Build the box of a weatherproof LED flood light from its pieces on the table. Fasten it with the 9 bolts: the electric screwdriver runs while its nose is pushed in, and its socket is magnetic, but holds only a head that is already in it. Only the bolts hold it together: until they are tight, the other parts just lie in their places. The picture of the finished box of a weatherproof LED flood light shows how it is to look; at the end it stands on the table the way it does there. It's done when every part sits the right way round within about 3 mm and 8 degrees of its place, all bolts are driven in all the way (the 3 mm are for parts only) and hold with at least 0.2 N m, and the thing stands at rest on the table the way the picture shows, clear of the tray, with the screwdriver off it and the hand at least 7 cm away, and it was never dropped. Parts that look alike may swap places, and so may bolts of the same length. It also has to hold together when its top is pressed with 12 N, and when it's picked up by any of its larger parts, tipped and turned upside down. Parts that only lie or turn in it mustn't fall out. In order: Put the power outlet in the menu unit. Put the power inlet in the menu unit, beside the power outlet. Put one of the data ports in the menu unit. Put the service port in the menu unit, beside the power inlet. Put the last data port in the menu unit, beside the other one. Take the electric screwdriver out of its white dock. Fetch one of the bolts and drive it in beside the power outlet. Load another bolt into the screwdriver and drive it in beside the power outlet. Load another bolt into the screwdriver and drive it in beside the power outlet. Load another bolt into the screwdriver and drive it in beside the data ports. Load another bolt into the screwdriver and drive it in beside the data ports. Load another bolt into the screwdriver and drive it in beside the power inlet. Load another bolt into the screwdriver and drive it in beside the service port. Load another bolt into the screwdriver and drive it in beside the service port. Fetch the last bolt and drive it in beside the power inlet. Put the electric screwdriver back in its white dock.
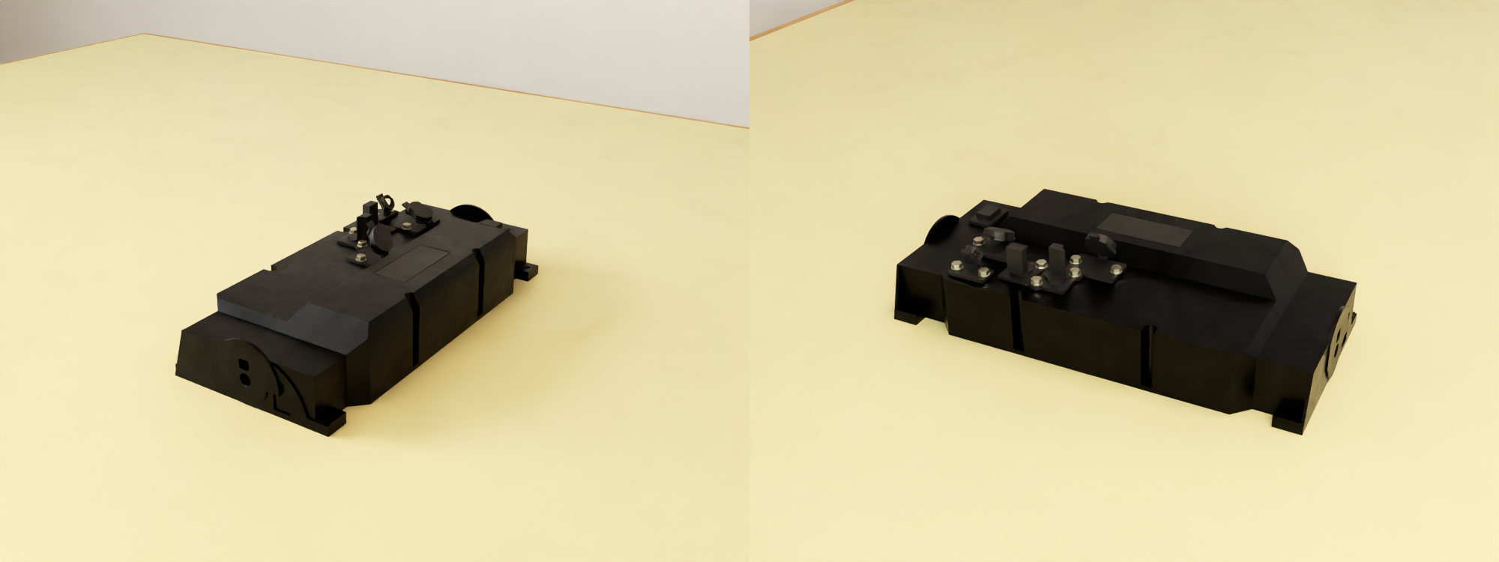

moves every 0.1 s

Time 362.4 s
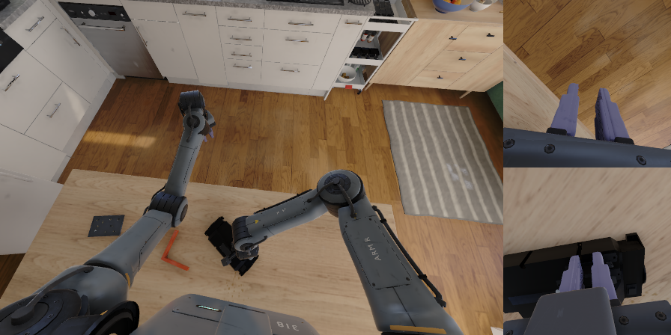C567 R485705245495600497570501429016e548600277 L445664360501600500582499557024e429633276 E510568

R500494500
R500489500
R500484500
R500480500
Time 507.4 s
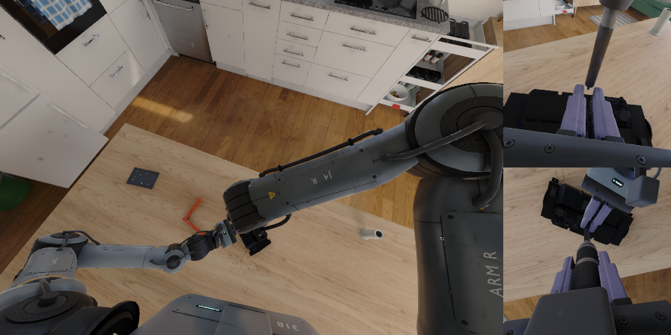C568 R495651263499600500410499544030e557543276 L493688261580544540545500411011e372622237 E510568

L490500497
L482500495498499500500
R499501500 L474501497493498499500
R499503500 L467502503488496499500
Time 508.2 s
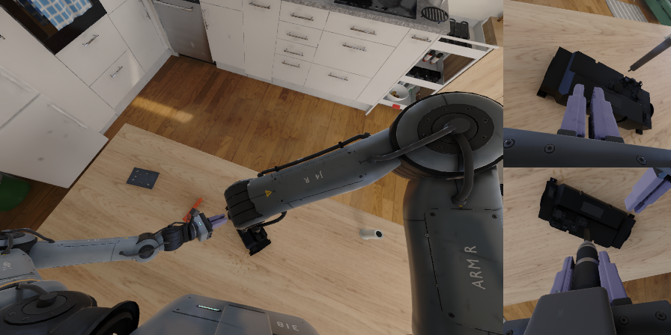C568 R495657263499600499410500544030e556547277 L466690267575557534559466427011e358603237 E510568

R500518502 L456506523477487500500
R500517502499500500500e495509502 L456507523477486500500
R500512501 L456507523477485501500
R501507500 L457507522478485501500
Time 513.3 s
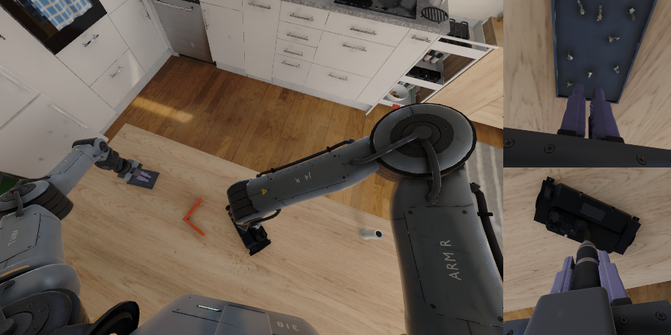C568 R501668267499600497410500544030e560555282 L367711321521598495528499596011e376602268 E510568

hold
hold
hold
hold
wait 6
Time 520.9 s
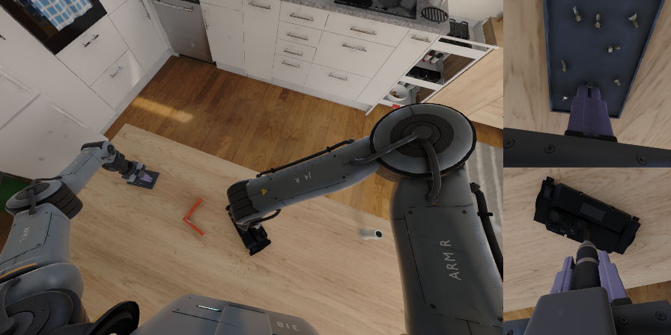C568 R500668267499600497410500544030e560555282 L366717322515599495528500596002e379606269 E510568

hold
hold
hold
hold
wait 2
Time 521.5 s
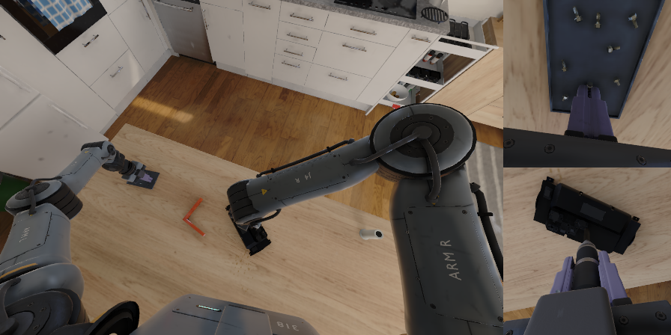C568 R500668267499600497410500544030e560555282 L366717322515599495528500596002e379606269 E510568

hold
hold
hold
hold
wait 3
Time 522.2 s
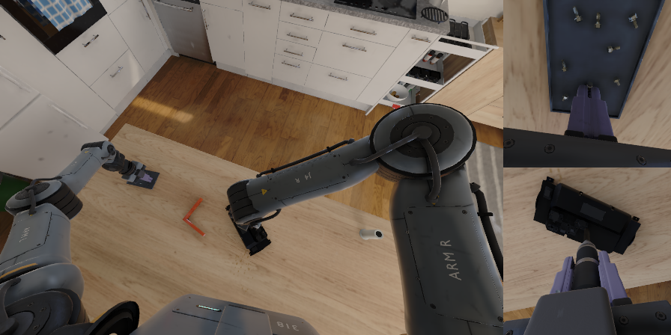C568 R500668267499600497410500544030e560555282 L366717322515599495528500596002e379606269 E510568

hold
hold
hold
hold
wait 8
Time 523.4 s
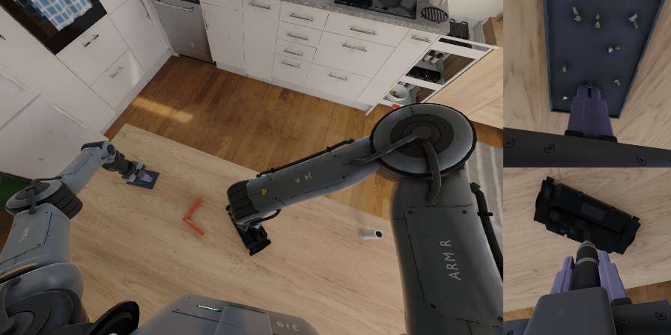C568 R500668267499600497410500544030e560555282 L366717322515599495528500596002e379606269 E510568

hold
hold
hold
hold
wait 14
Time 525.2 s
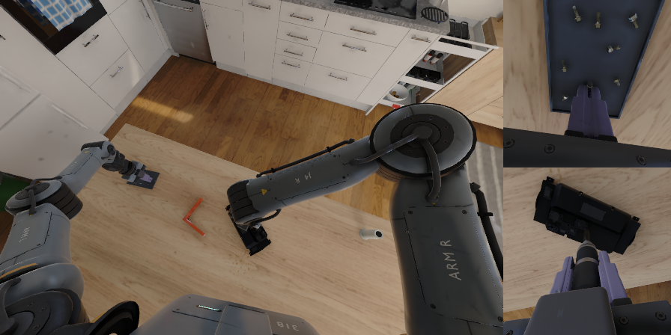C568 R500668267499600497410500544030e560555282 L366717322515599495528500596002e379606269 E510568

hold
hold
hold
hold
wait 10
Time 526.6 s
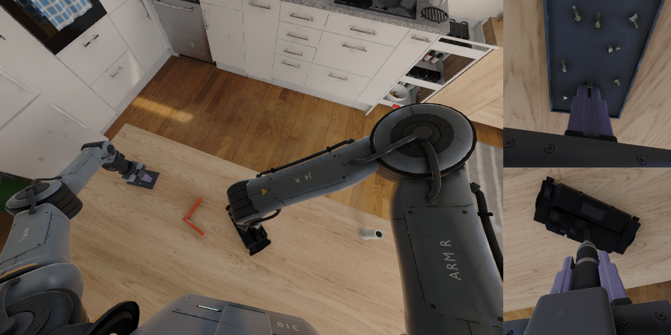C568 R500668267499600497410500544030e560555282 L366717322515599495528500596002e379606269 E510568

hold
hold
hold
hold
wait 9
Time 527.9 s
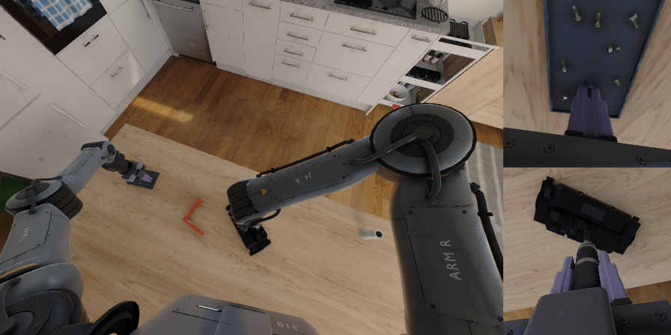C568 R500668267499600497410500544030e560555282 L366717322515599495528500596002e379606269 E510568

hold
hold
hold
hold
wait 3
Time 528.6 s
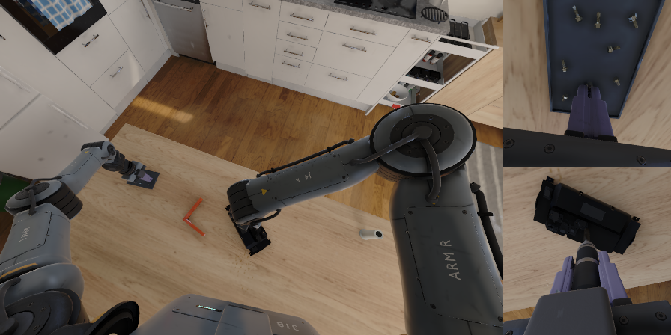C568 R500668267499600497410500544030e560555282 L366717322515599495528500596002e379606269 E510568

hold
hold
hold
hold
hold
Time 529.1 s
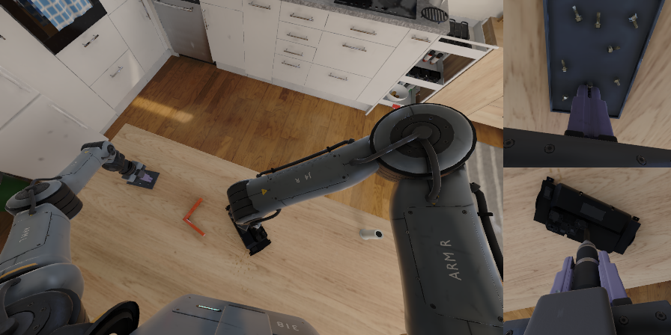C568 R500668267499600497410500544030e560555282 L366717322515599495528500596002e379606269 E510568

hold
hold
hold
hold
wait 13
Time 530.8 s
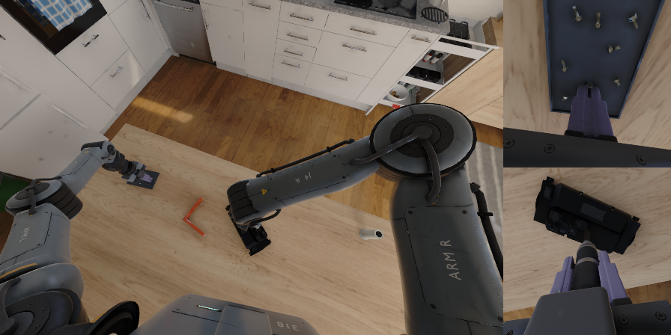C568 R500668267499600497410500544030e560555282 L366717322515599495528500596002e379606269 E510568

hold
hold
hold
hold
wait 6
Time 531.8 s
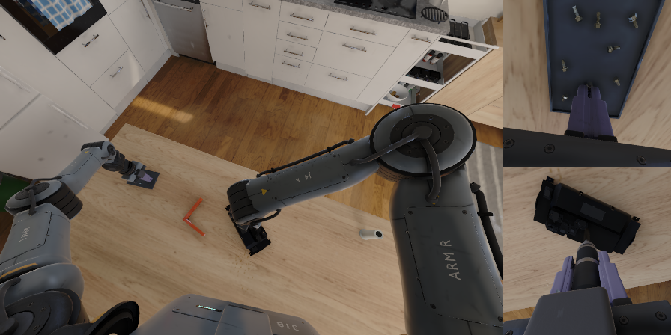C568 R500668267499600497410500544030e560555282 L366717322515599495528500596002e379606269 E510568

hold
L500500498
L500498498
L500493499
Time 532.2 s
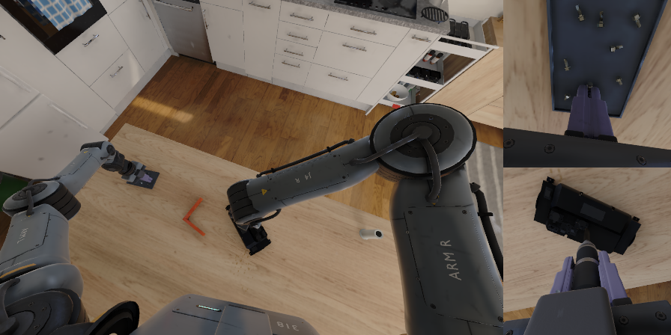C568 R501668267499600497410500544030e560555282 L366716321515599495528500596002e379605269 E510568

L501487500500501500500
L508483497501505499500
L518482492503509497500
L528486486506514495500
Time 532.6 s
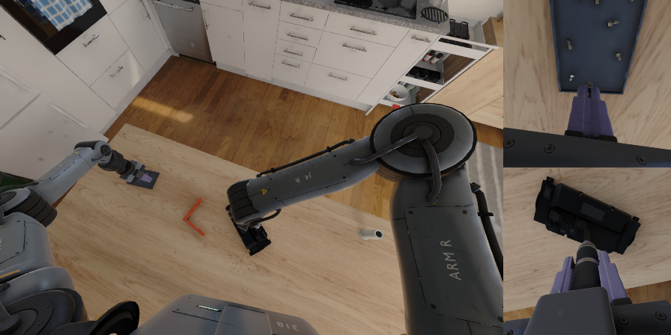C568 R501668267499600497410500544030e560555282 L372709319517599497538496592002e371600263 E510568

L538491482508520494500
L544495479509523493500
L546496477510524493500
L547496476511524493500
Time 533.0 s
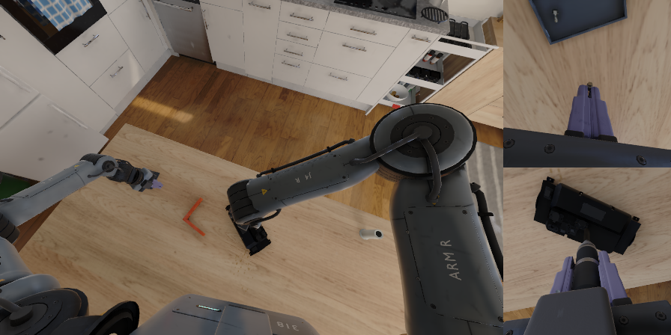C568 R500668267499600497410500544030e560555282 L391706309526597504566480572002e362593252 E510568

L548497475512524493500
L547499474513524494500
L547499475514523495500
L546497477514523495500
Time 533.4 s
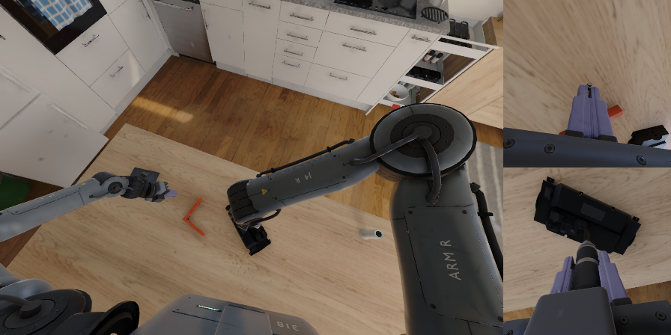C568 R501668267499600497410500544030e560555282 L411706298536593511584463539002e359589246 E510568

L545496478514523496500
L544497478515523497500
L545498476516522497500
L545497476517521497500
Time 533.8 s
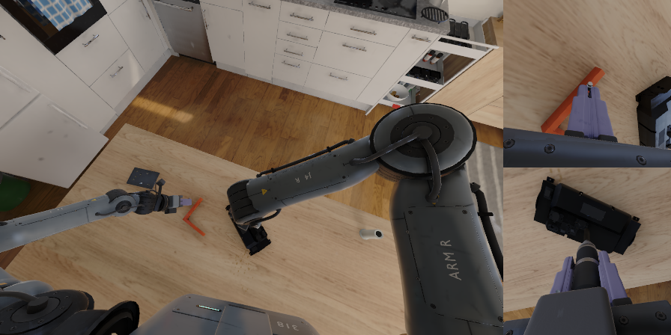C568 R501668267499600497410500544030e560555282 L431704288545587518589454498002e358589243 E510568

L545495477517521498500
L545495478517521499500
L545496477518521499500
L545496476519520499500
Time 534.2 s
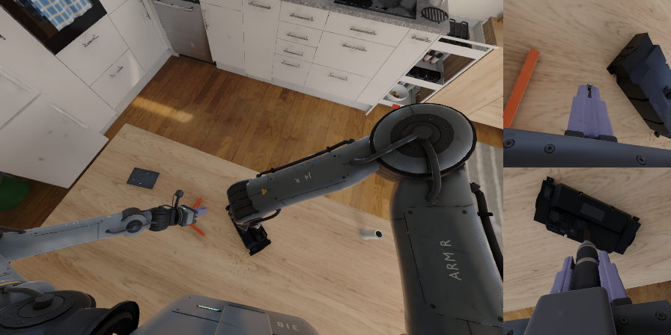C568 R501668267499600497410500544030e560555282 L451702277554581525581459459002e360595242 E510568

L544496476519520500500
L545495477520519500500e510525500
L545495477520519501500
L544496478521518501500
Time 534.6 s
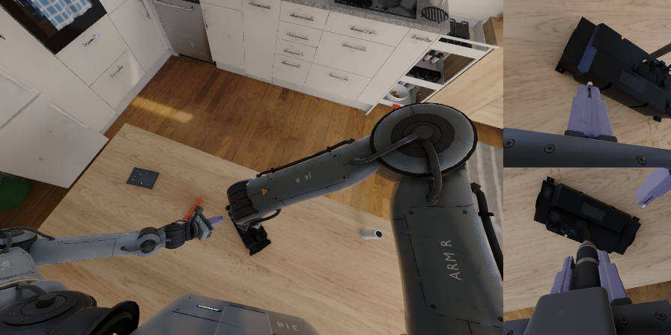C568 R495665264499600497410501544030e554552279 L465697264561573531564477427002e359603238 E510568

L544496478520517501500
L540500483518514501500
L535504489514511501500
L525508495509507501500
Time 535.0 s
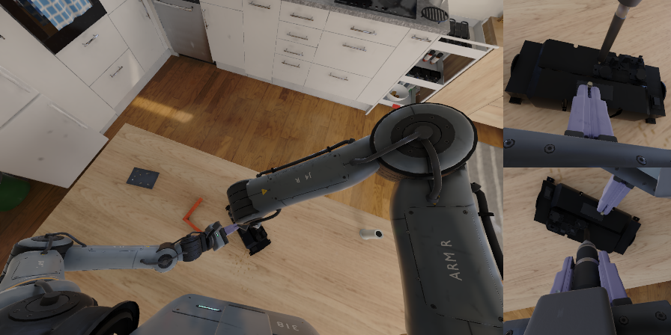C568 R495665264499600497410501544030e554552279 L482698257567565535549497413002e367617236 E510568

L515510499505503501500
L507508501
L502505501
hold
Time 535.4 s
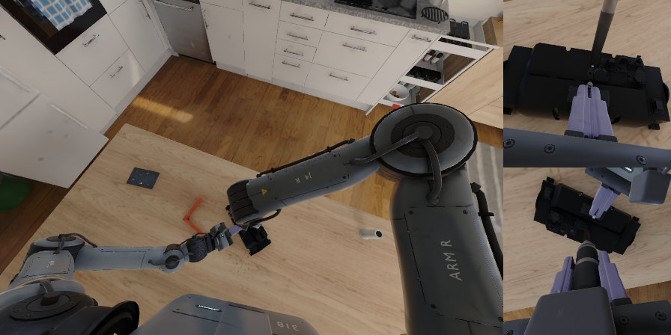C568 R500668267499600497410500544030e560555282 L490704261567564536547500412002e376624239 E510568

hold
hold
hold
hold
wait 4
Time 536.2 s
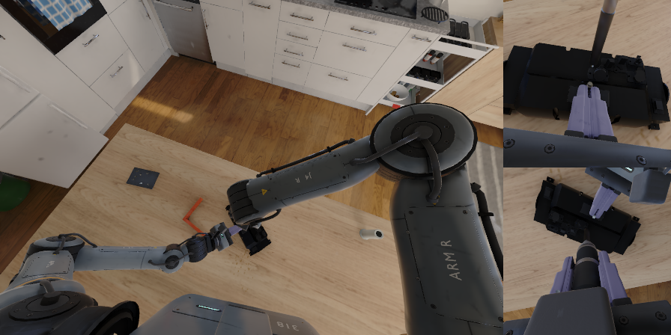C568 R495665264499600497410500544030e554552279 L485701258567564536547500412002e370621235 E510568

hold
hold
hold
hold
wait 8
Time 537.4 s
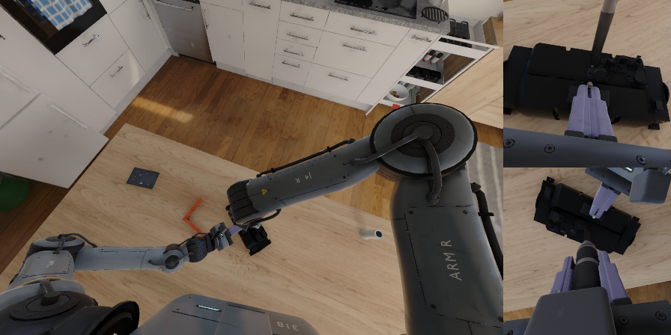C568 R495665264499600497410500544030e554552279 L485701258567564536547500412002e370621235 E510568

hold
hold
hold
hold
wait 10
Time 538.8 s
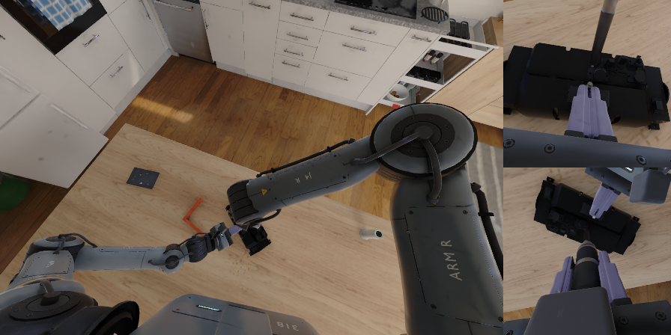C568 R495665264499600497410500544030e554552279 L485701258567564536547500412002e370621235 E510568

hold
hold
hold
hold
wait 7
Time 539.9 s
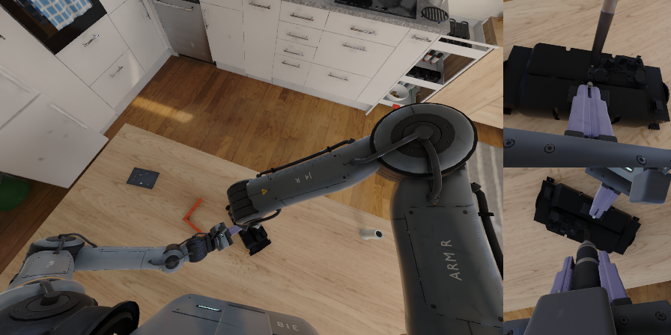C568 R495665264499600497410500544030e554552279 L485701258567564536547500412002e370621235 E510568

hold
hold
hold
hold
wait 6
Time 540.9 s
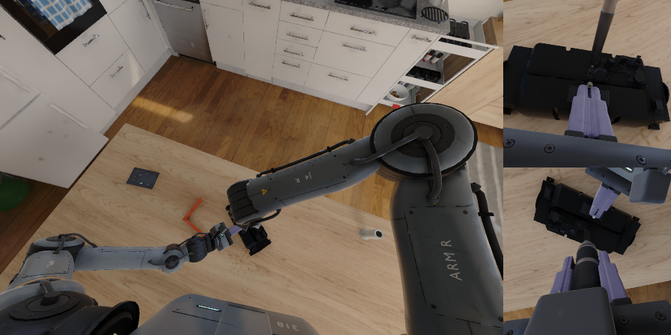C568 R495665264499600497410500544030e554552279 L485701258567564536547500412002e370621235 E510568

hold
hold
R501502500
R501508500
R501513500501500500500e501516502
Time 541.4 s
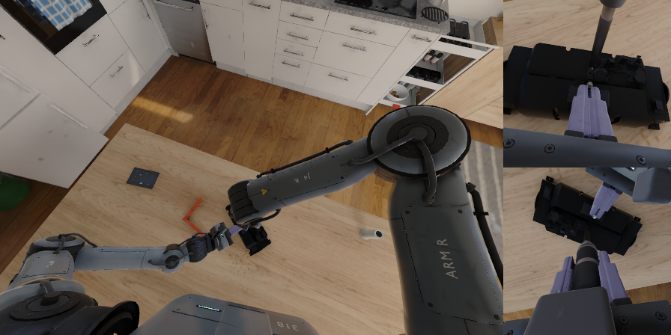C568 R501670267499600498410500544030e559556282 L490703261567564536547500412002e376624239 E510568

R501511499
hold
hold
hold
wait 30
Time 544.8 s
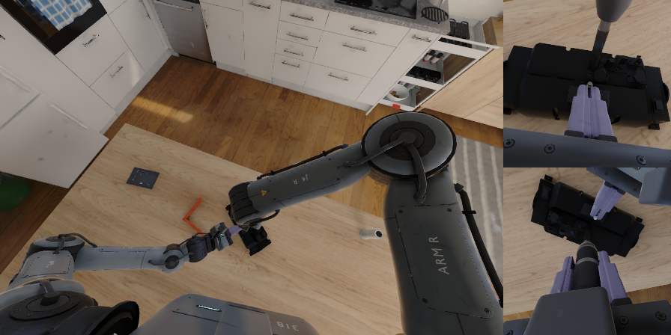C568 R496669263499600498410500544030e554557279 L485700258567564536547500412002e370621235 E510568

R500501500
R500502500e502507501
R500503500 Le501500502
hold
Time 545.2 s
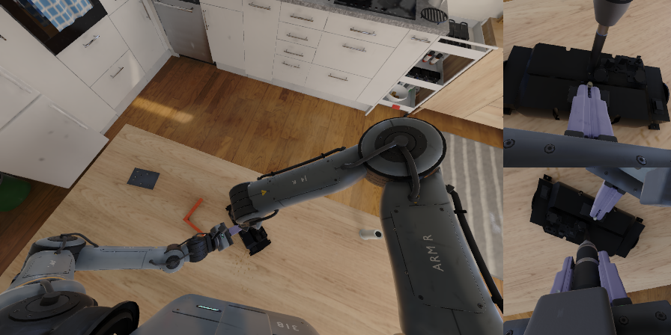C568 R501675267499600498410500544030e561564282 L490705261568564536547500412002e376625239 E510568

L499503500
hold
R500500500
hold
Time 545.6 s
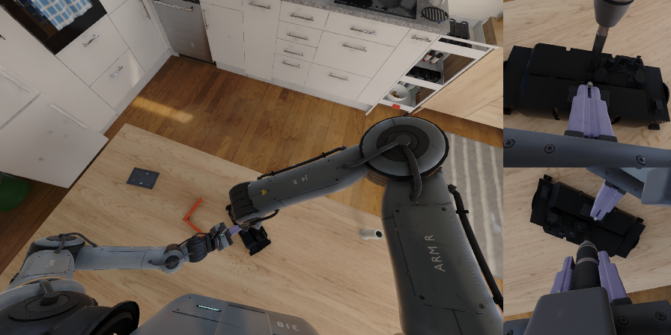C568 R501674267499600498410500544030e561563282 L490704261568564536547500412002e376624239 E510568

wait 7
R500500500
R500501500e502505500
R500502500
hold
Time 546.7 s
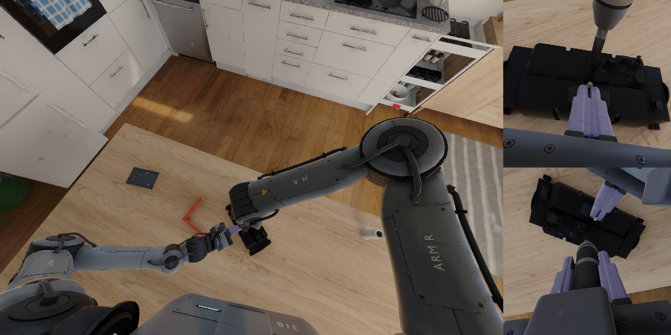C568 R496671263499600498410500544030e556561279 L485700258567564536547500412002e370621236 E510568

Re502504500
hold
hold
hold
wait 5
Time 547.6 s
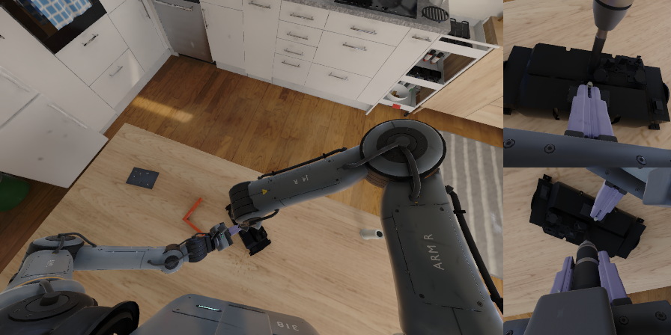C568 R496671264499600498410500544030e556562279 L485700258567564536548500412002e370621236 E510568

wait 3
R500501500
R500503500
R500503500
R500504500
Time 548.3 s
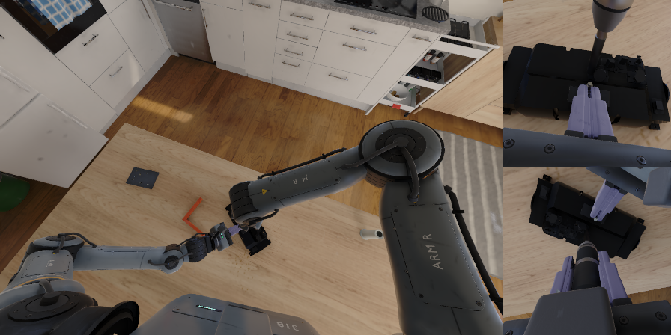C568 R495671264499600498410500544030e556562279 L485700258567564536547500412002e370621236 E510568

hold
R500503500
hold
R500504500
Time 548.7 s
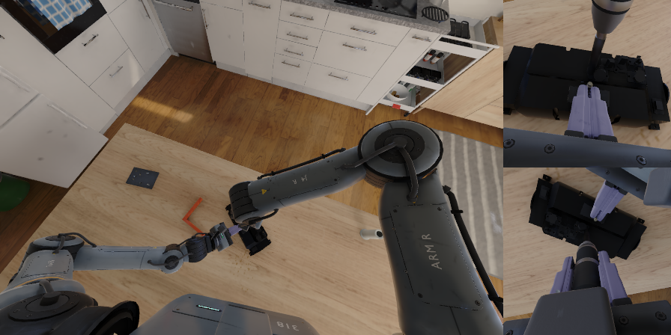C568 R495672264499600498410500544030e556563279 L485700258567564536547500412002e370621236 E510568

hold
hold
hold
hold
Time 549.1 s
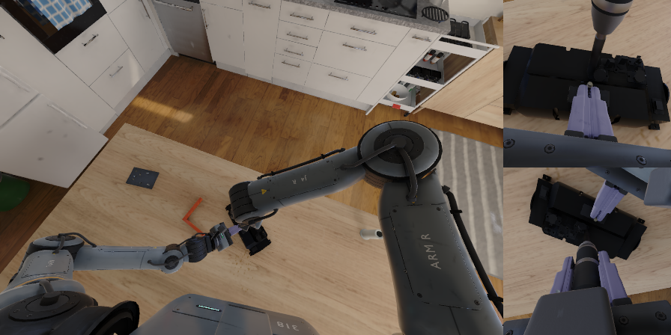C568 R495672264500600498410501544030e556563279 L485700258567564536547500412002e370621236 E510568

hold
hold
hold
R501503500e512525499
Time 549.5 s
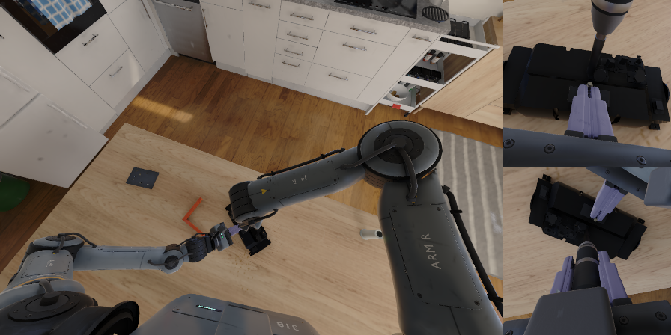C568 R495672264500600498410501544030e556563279 L485700258567564536547500412002e370621236 E510568

R501504500
R501504500
hold
hold
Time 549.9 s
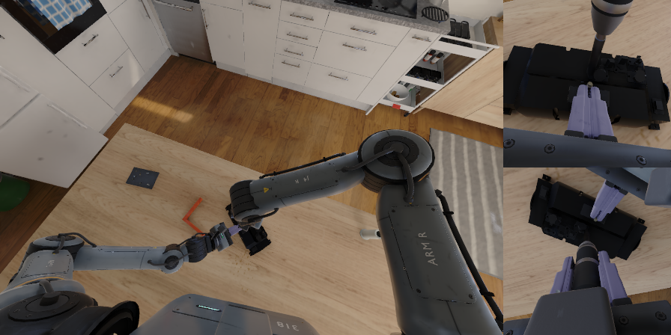C568 R495672264499600498410500544030e559569279 L485700258567564536547500412002e370621236 E510568

R500504500
hold
hold
R501504499
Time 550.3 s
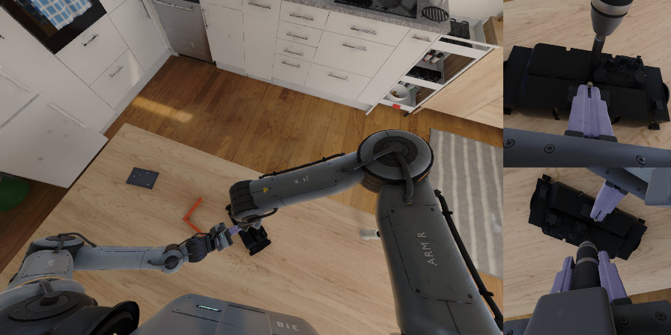C568 R495672264500600498410501544030e559569279 L485700258567564536547500412002e370621236 E510568

hold
hold
R500504500
hold
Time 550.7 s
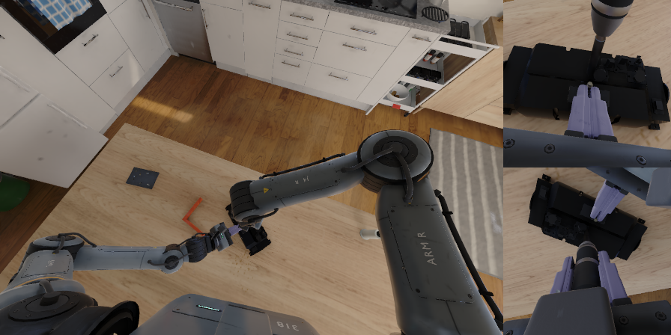C568 R495672264499600498410500544030e559569279 L485700258567564536547500412002e370621236 E510568

hold
hold
hold
hold
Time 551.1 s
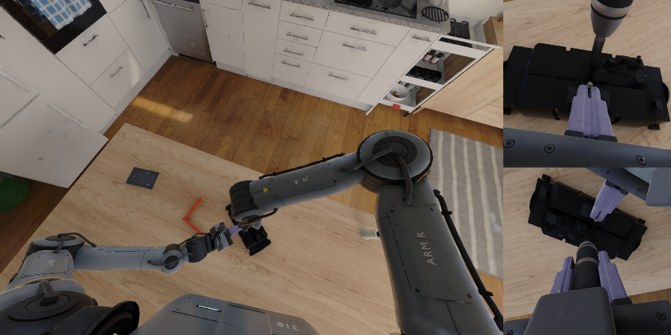C568 R495673264500600498410500544030e559569279 L485700258567564536547500412002e370621236 E510568

R501504500
hold
hold
hold
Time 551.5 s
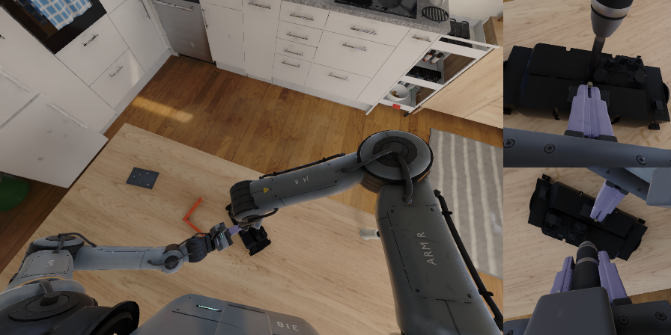C568 R495673264499600498410500544030e559569279 L485700258567564536547500412002e370621236 E510568

R500504500
hold
hold
hold
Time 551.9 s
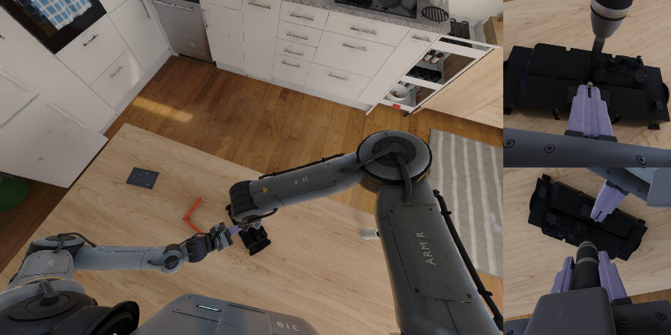C568 R495673264500600498410501543030e559569279 L485700258567564536547500412002e370621236 E510568

hold
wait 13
R501503499
R501501499
R501498499
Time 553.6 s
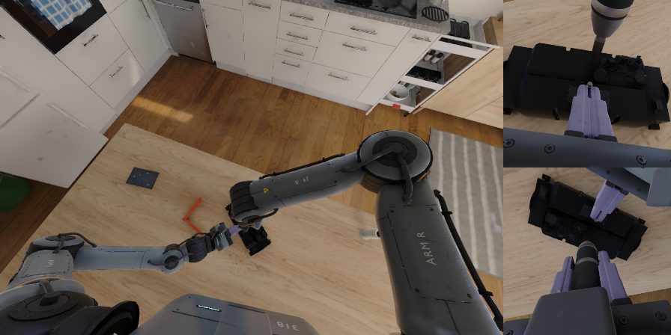C568 R495672263499600498410500544030e559569279 L485700258567564536547500412002e370621236 E510568

R501495500
R501488500
R501479500
R500480501
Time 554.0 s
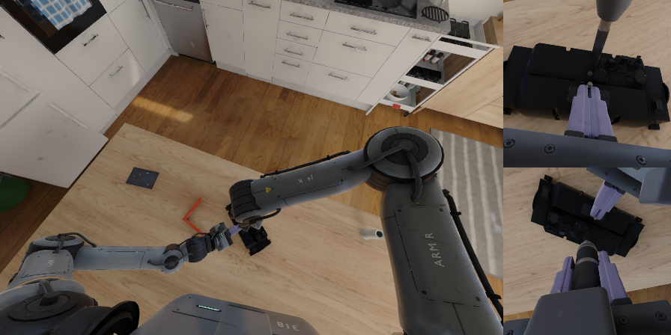C568 R496667263499600498410500544030e560566279 L485700258567564536547500412002e370621236 E510568

R499486500
R499492500
hold
hold
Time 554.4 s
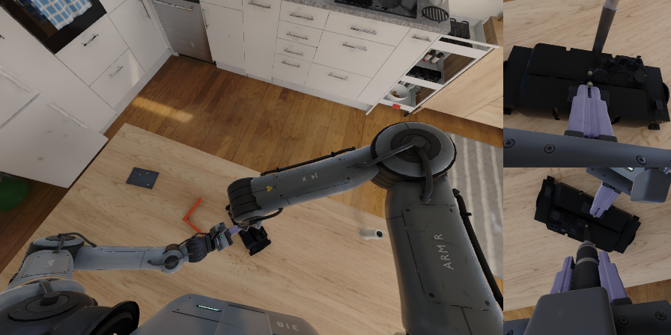C568 R496663264499600498410500544030e560563279 L485700258567564536547500412002e370621236 E510568

hold
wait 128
R501497499
R502494498501502500500 L499501501
R503489496501504500500 L499498501
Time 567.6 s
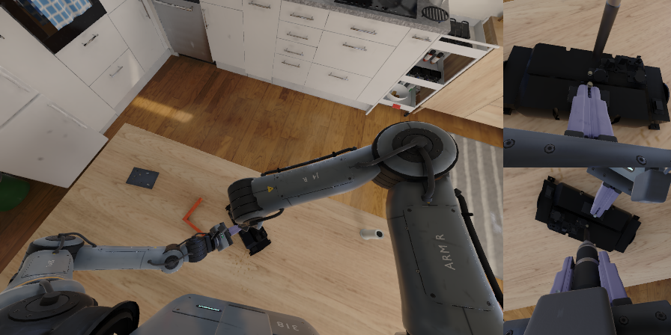C568 R496663263499600499410500544030e561563279 L485700258567564536547500412002e370621236 E510568

R503483492500506500500e502485499 L499491501500500500500
R504479490500507500500e499474498 L502485500501500498500
R505478491501507500500e499473497 L506485499503500495500
R505482492501506499500 L511490497505500491500
